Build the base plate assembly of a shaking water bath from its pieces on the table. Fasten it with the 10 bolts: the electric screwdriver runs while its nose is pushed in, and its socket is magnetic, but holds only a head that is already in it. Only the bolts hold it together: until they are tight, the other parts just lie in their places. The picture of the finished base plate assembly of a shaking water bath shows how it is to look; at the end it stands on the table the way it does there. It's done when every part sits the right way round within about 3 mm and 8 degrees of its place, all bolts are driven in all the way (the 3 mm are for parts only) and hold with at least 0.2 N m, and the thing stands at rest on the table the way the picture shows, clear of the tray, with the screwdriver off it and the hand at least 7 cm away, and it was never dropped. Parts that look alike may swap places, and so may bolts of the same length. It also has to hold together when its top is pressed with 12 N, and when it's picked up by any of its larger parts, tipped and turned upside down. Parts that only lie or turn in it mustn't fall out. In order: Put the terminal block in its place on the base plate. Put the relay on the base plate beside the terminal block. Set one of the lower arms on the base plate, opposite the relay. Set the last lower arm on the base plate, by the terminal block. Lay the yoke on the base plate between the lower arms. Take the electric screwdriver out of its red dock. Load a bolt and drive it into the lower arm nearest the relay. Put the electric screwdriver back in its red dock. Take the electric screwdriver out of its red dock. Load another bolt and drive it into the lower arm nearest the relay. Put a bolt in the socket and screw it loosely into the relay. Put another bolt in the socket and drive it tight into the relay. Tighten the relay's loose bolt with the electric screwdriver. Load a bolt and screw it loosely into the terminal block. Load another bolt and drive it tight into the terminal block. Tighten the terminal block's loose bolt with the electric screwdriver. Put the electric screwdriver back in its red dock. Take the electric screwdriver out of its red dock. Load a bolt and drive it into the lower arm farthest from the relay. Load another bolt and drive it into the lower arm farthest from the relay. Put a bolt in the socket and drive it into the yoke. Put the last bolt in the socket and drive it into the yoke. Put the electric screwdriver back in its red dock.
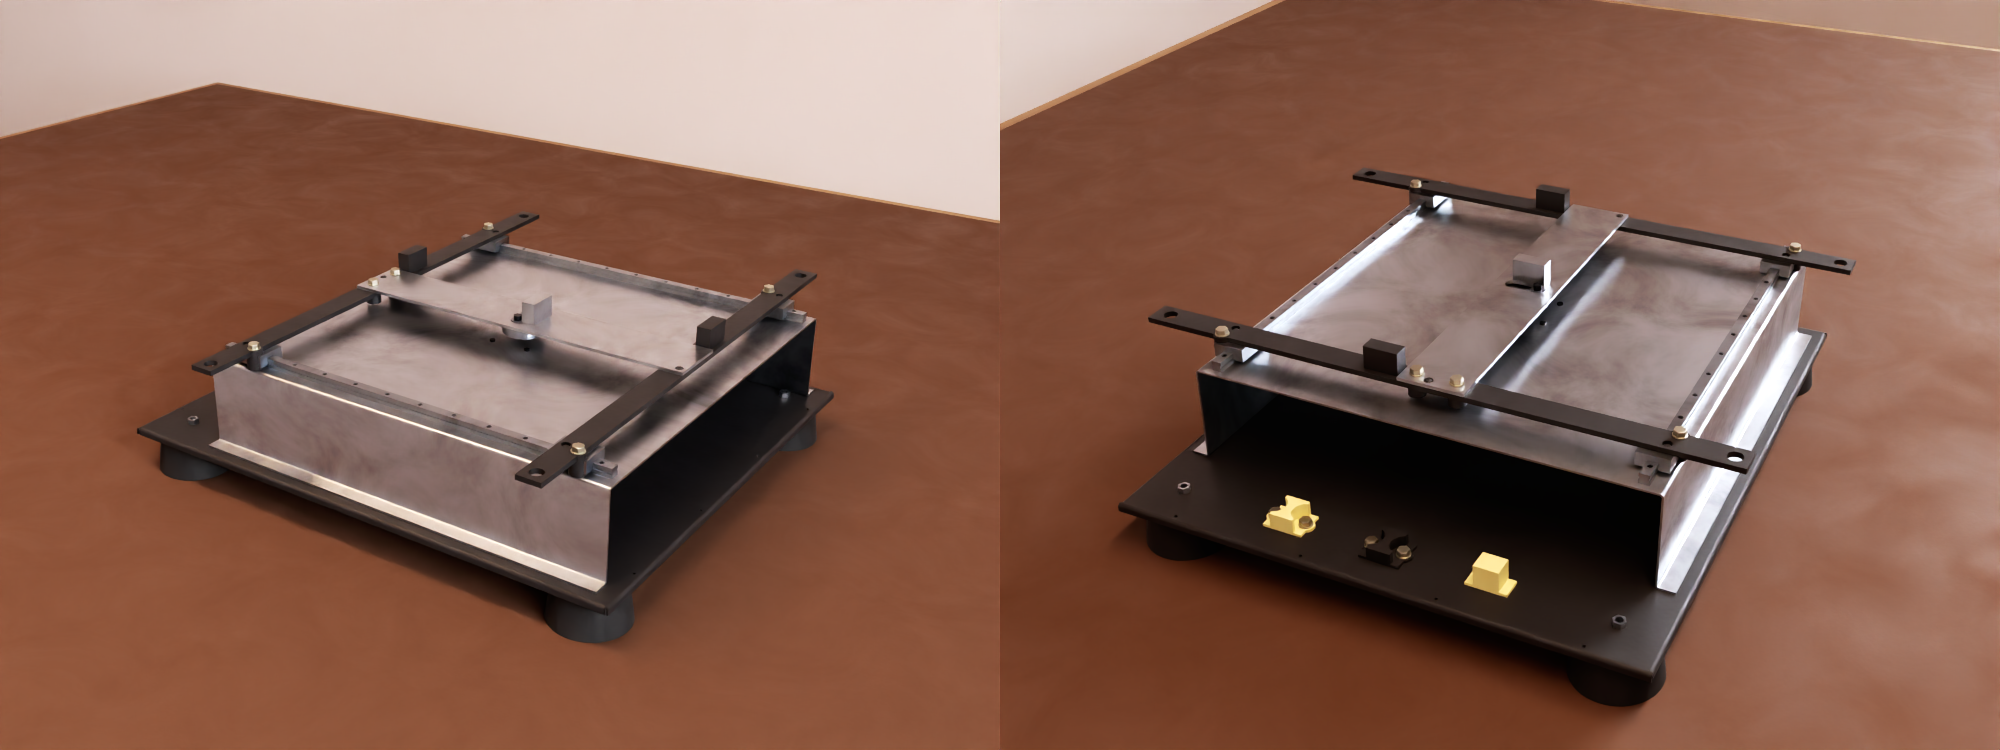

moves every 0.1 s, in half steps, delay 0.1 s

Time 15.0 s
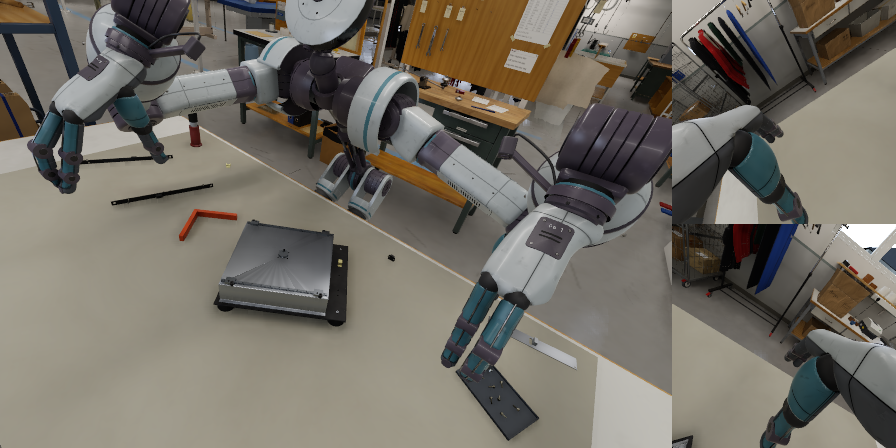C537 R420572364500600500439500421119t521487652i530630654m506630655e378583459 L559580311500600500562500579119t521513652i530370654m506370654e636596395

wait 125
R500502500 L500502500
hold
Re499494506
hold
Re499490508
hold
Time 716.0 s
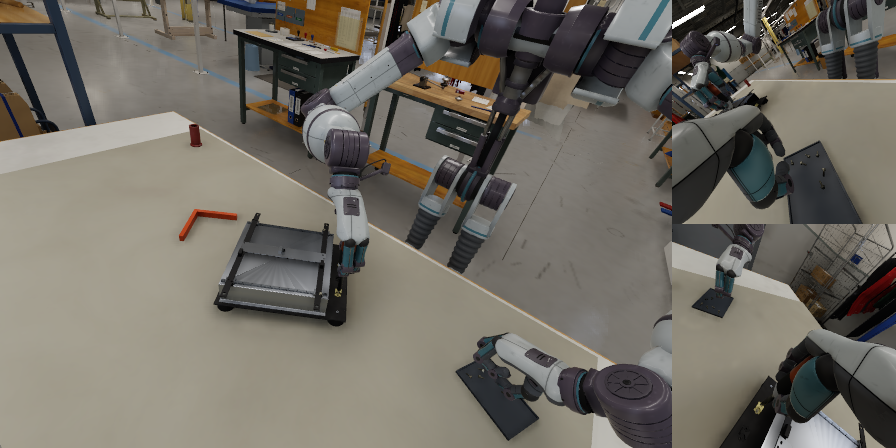C537 R524625380500600500512500401022t521534653i533576654m509577654e501588516 L603648331491599513553516417001t524457633i527425635m508446593e702539341

R502504499
R500502500 L500500500
R500502500 L500500500
R500502500
R500502500
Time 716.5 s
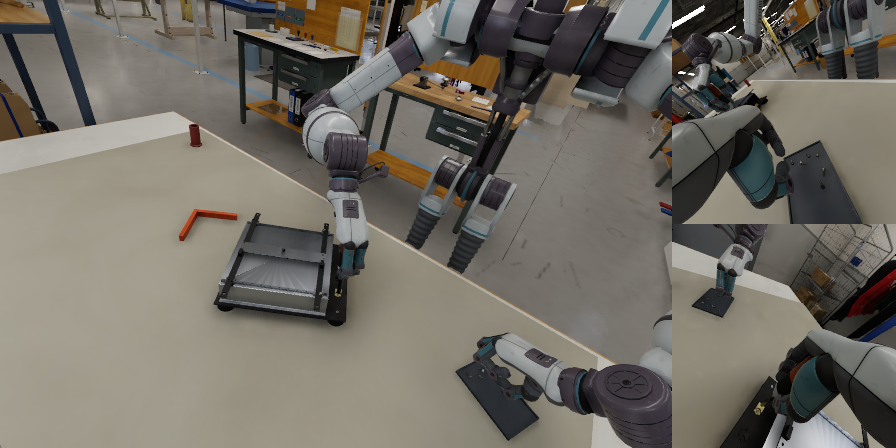C537 R524627379500600499513499401022t521534653i533576654m509577654e502589517 L603648331491599513553516417001t524457633i527425635m508446593e702539341

R500502500
R502502499
R502502499
R500502500
R500502500
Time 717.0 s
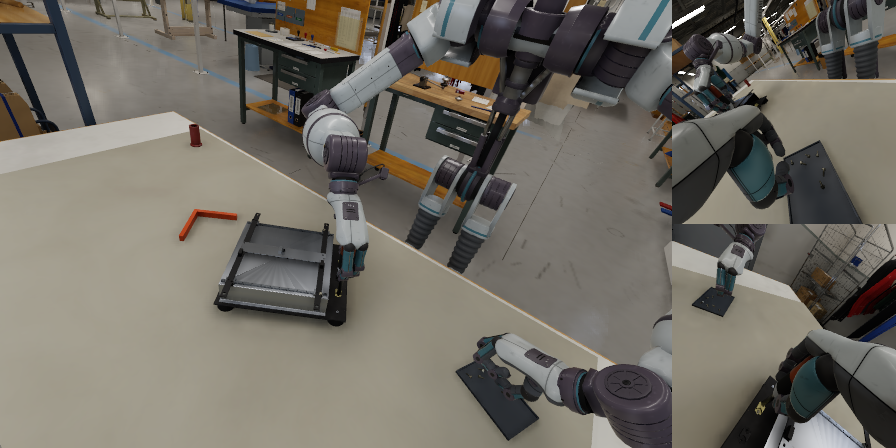C537 R525628379500600499513499401022t521534653i533576654m509577654e502589517 L603648331491599513553516417001t524457633i527425635m508446593e702539341

R500502500
R500498500
hold
hold
hold
hold
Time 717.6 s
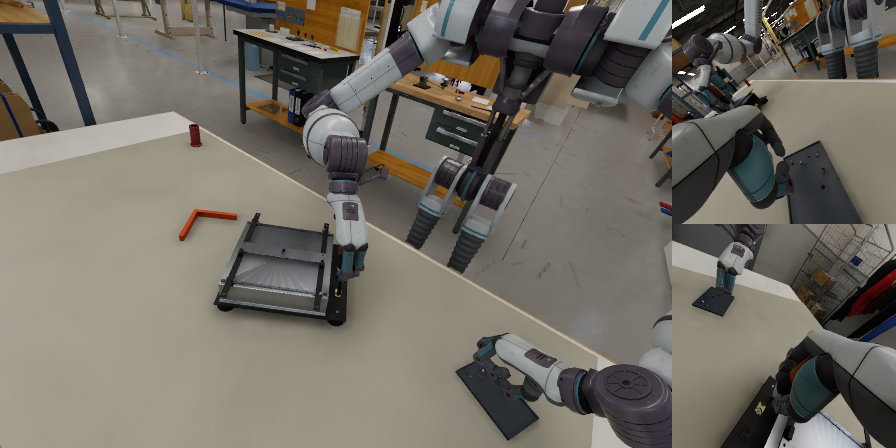C537 R524628379500600499513499401022t521534653i533576654m509577654e502589517 L603648331491599513553516417001t524457633i527425635m508446593e702539341

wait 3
R501498502
R503498503
R498498501
R494498499
R496498495
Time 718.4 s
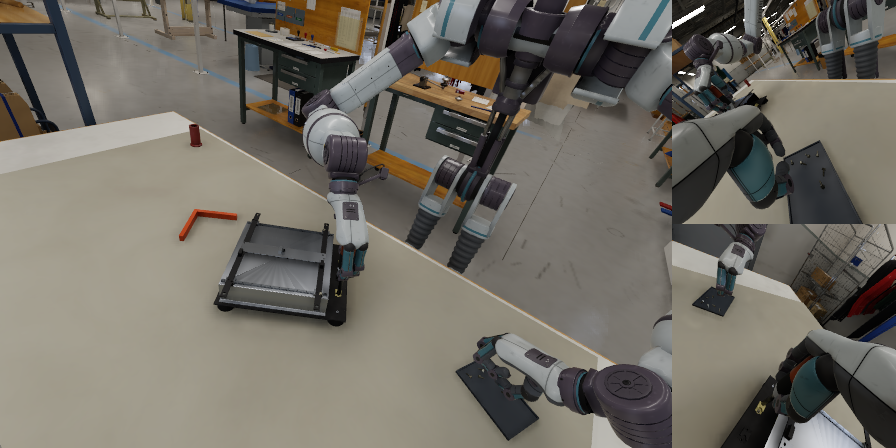C537 R524628379500600499513499401022t521534653i533576654m509577654e502589517 L603648331491599513553516417001t524457633i527425635m508446593e702539341

R501498492
R505498493
R507498499
R504498505i499492497
R499498506
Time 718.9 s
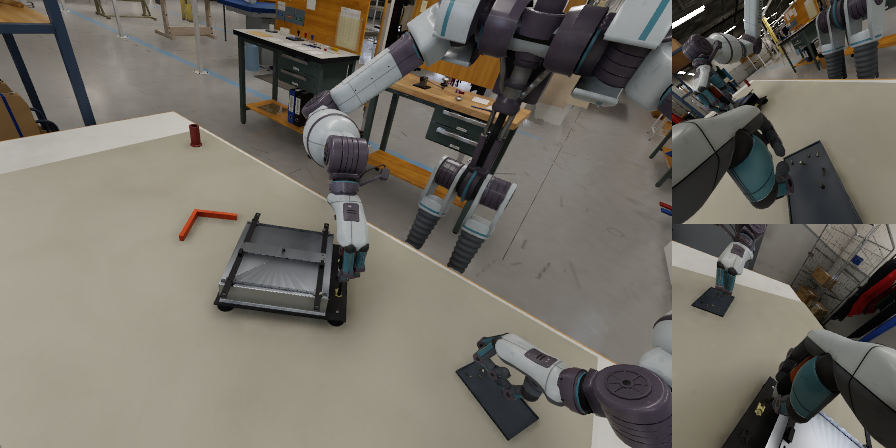C537 R525628379500600499513499401022t521534653i533576654m509577654e502589516 L603648331491599513553516417001t524457633i527425635m508446593e702539341

R495500504
R494500499
R496498495
R501498494
R506498498
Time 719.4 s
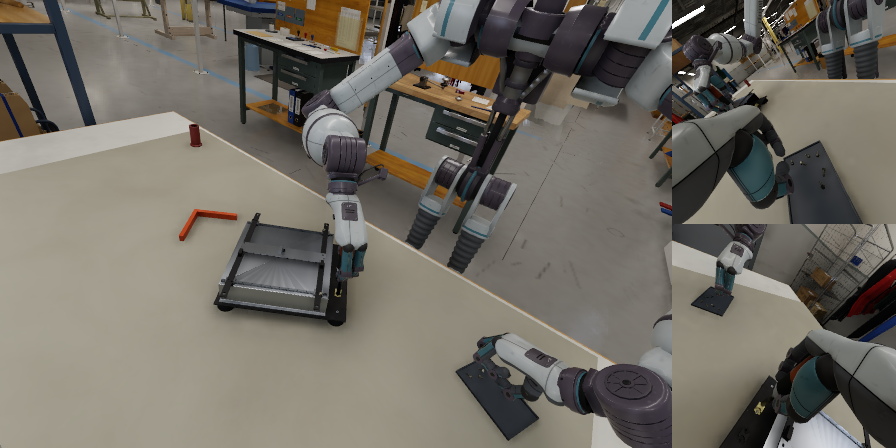C537 R524628379500600499513499401022t521534653i534576654m509577654e502589516 L603648331491599513553516417001t524457633i527425635m508446593e702539341

R506498501
R503498503
R499498506
R497498503
hold
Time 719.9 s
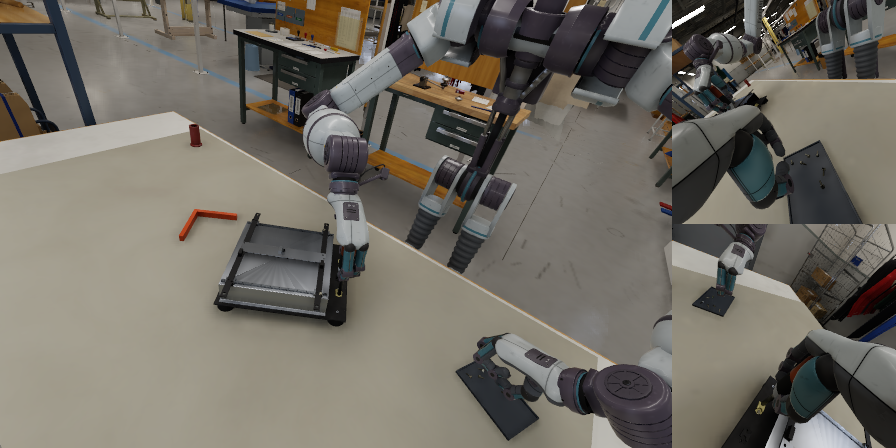C537 R525628379500600499513499401022t521534653i534576654m509577654e502589517 L603648331491599513553516417001t524457633i527425635m508446593e702539341

R497498497
R501498494
R503498497
R506498501
R501500502
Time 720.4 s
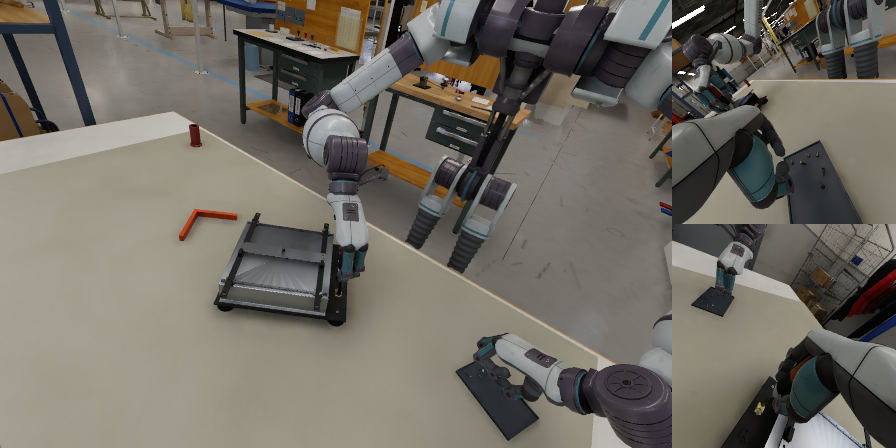C537 R525628379500600499513499401022t521534653i534576654m509577654e502589516 L603648331491599513553516417001t524457633i527425635m508446593e702539341

R498500501
hold
hold
hold
hold
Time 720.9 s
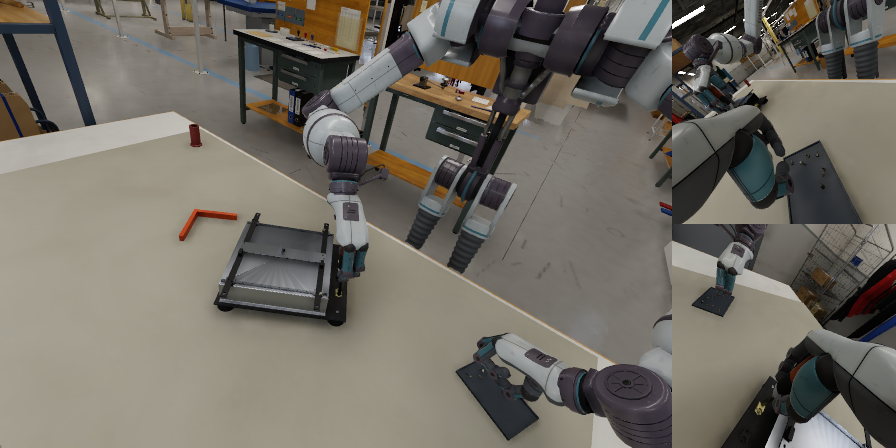C537 R525628379500600499513499401022t521534653i534576654m509577654e502589516 L603648331491599513553516417001t524457633i527425635m508446593e702539341

hold
hold
R502500499
hold
hold
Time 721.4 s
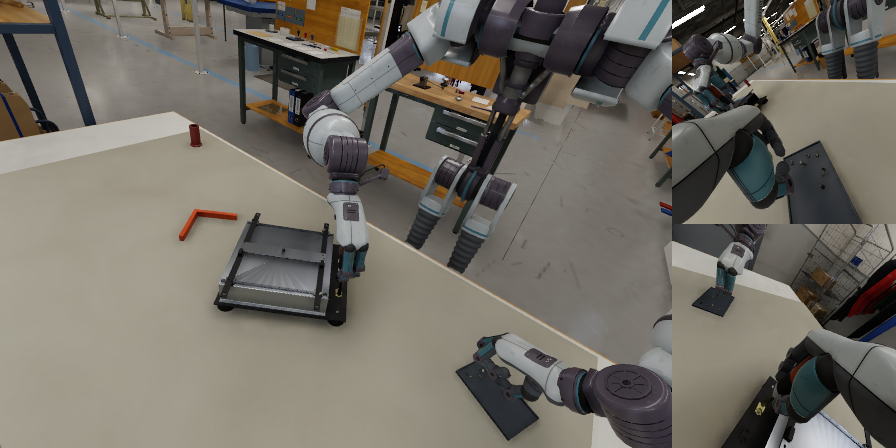C537 R525628379500600499513499401022t521534653i534576654m509577654e502589516 L603648331491599513553516417001t524457633i527425635m508446593e702539341

hold
hold
hold
hold
hold
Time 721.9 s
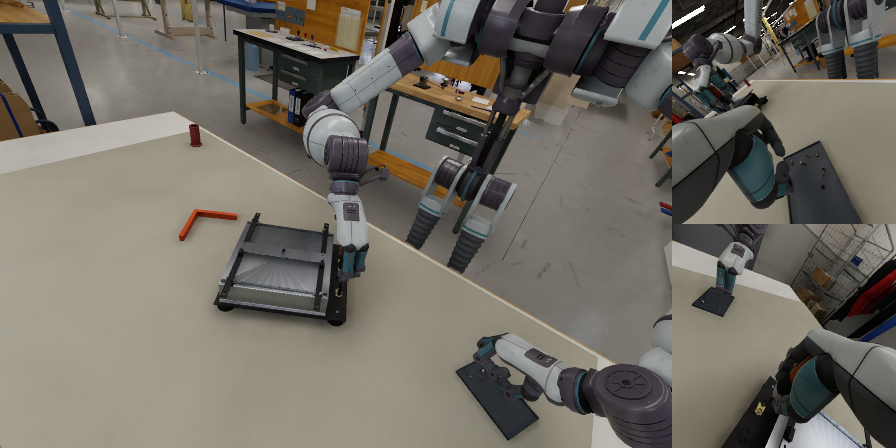C537 R525628379500600499513499401022t521534653i534576654m509577654e502589516 L603648331491599513553516417001t524457633i527425635m508446593e702539341

hold
hold
hold
R500502497
R500504497
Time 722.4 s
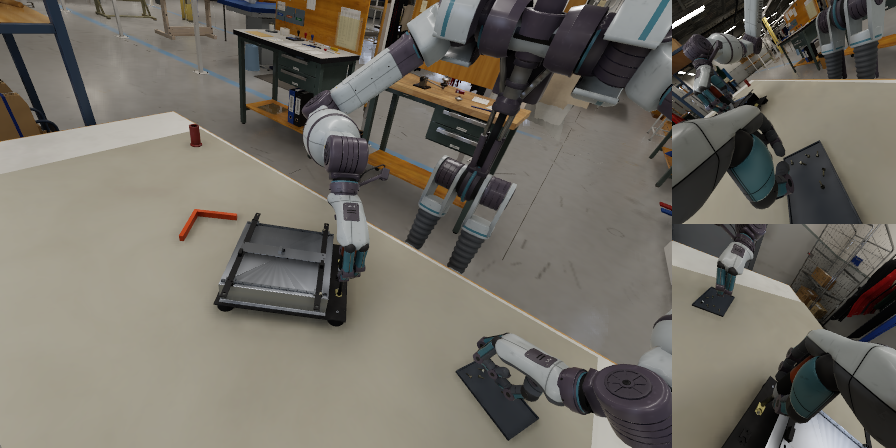C537 R525628379500600499513499401022t521534653i534576654m509577654e502589516 L603648331491599513553516417001t524457633i527425635m508446593e702539341

R500504500
R500506500
Rt502526493
R500506500
R500506500
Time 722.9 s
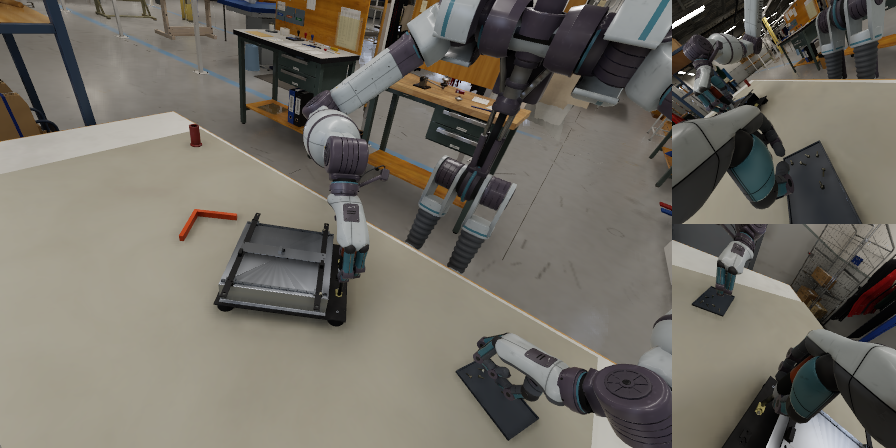C537 R525629379500600499513499401022t521534653i534576654m509577654e502589516 L603648331491599513553516417001t524457633i527425635m508446593e702539341

hold
Rt503526492
R500506500
hold
hold
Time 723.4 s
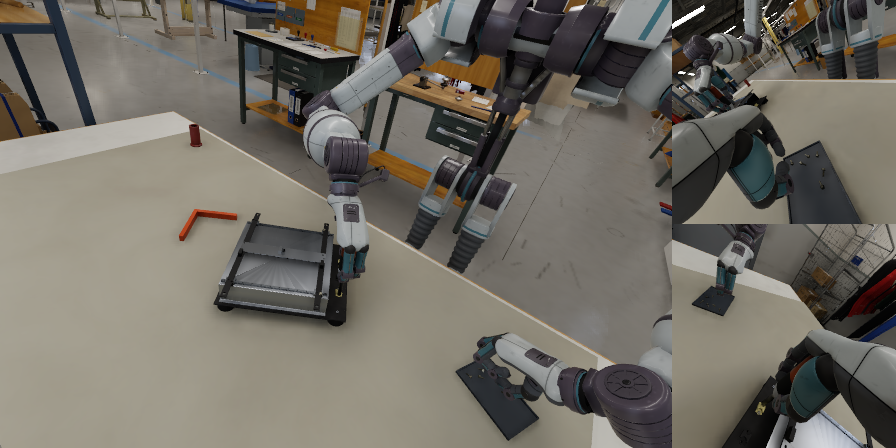C537 R525629379500600499513499401022t521534653i534576654m509577654e502589516 L603648331491599513553516417001t524457633i527425635m508446593e702539341

hold
hold
R502506499
hold
Rt502526492
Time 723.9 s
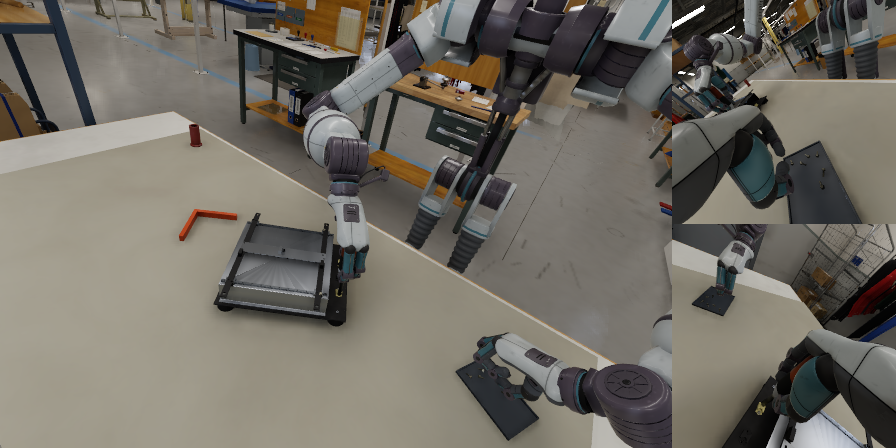C537 R525629379500600499513499401022t521534653i534576654m509577654e503589516 L603648331491599513553516417001t524457633i527425635m508446593e702539341

hold
Ri498493498
Rt504526492
hold
Ri499491497m499488495
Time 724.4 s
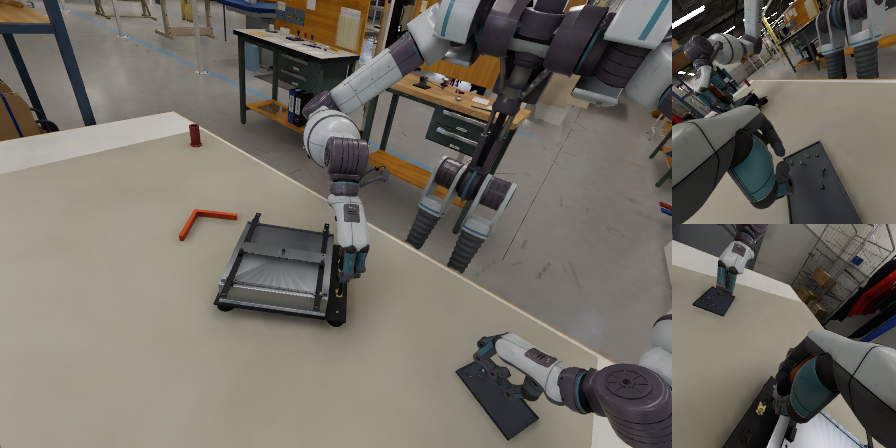C537 R525629379500600499513499401023t518533653i533575653m509577654e503589516 L603648331491599513553516417001t524457633i527425635m508446593e702539341

R497504500500502500500t509526493
R496500501t513526493m499487495
R498498501t514525493
R501498502i497490497
Ri497488496
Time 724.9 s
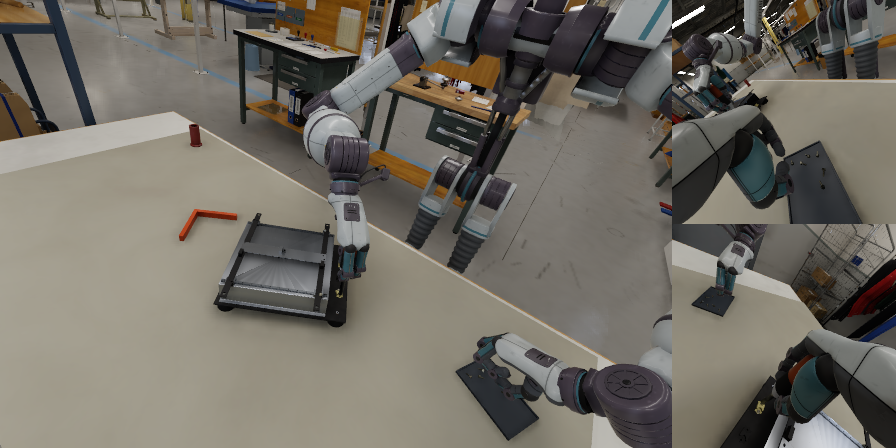C537 R525628379500600499513499401022t519534653i534577654m509575654e502589516 L603648331491599513553516417001t524457633i527425635m508446593e702539341

Rt506526492m499490496
R500502500m499491496
hold
hold
hold
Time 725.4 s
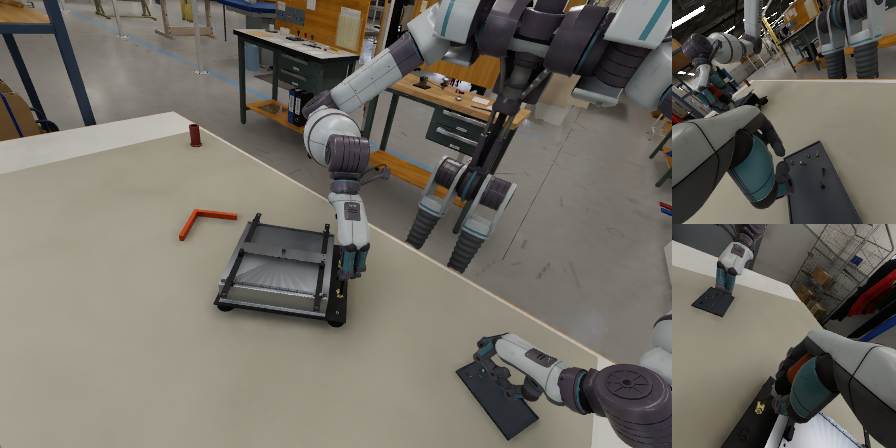C537 R525628379500600499513499401022t521534653i534578654m508574654e502589516 L603648331491599513553516417001t524457633i527425635m508446593e702539341

hold
R500500500
hold
R500504500
hold
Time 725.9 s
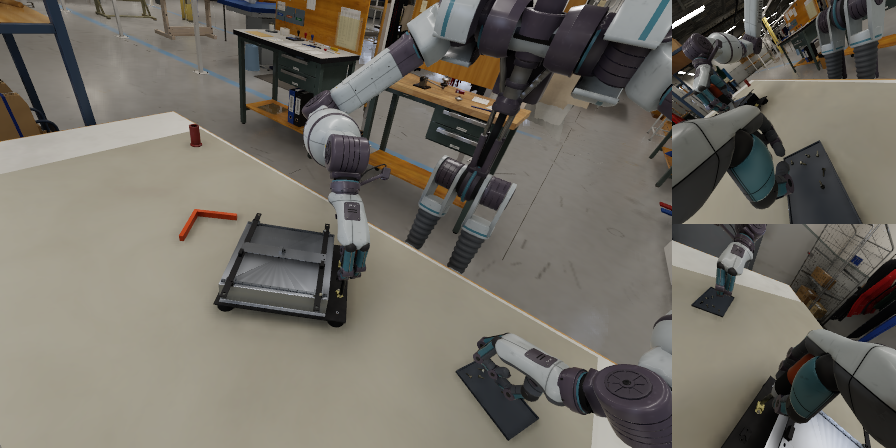C537 R525628379500600499513499401022t521534653i534578654m508574654e502589516 L603648331491599513553516417001t524457633i527425635m508446593e702539341

R500506500m500492496
R500498500
Rt504526492
Ri498486495
hold
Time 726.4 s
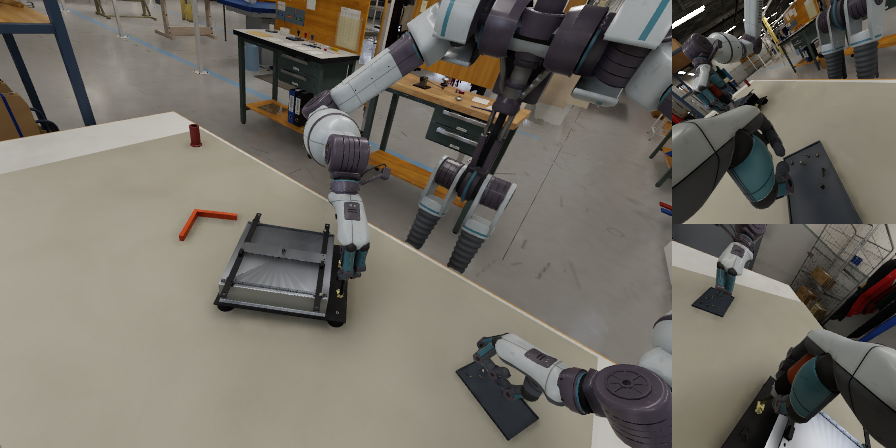C537 R525628379500600499513499401022t521534653i534578654m508574654e502589516 L603648331491599513553516417001t524457633i527425635m508446593e702539341

hold
hold
L500500500
R501500502
R504500505
R501500504
